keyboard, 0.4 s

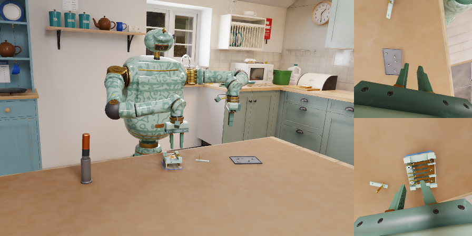R 18 456 1324, 4 100 1, -97 5 -26, 36. L 307 372 1492, 0 100 0, 5 0 100, 22. Base. Camera 549, 1 23 97, 100 -4 0

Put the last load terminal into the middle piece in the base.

R> a15 r25 s12 i6 q21 l18 L> a55 f27 s42 e31
